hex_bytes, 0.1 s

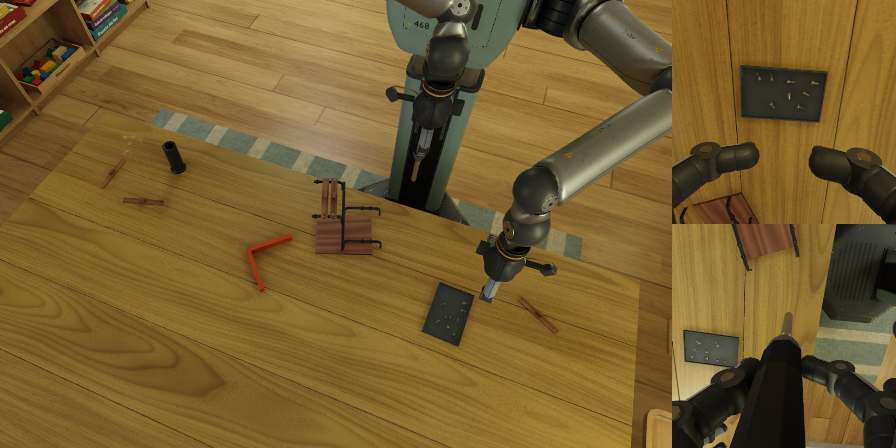R 189 767 693, -4 100 0, 20 1 98, 22, tips 0 -22 144, 23 78 145, 0 17 145, -23 78 145. L 329 915 431, 0 100 0, -41 0 -91, 30, tips 0 24 129, 23 -103 129, 0 -23 131, -23 -102 129. Base. Camera 1143, 0 85 53, 100 0 0

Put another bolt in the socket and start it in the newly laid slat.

800800800800800800F198008008008008008008008008008008008007FA7FE8108037F97ABC42800800800800800800800800800800800800800800800
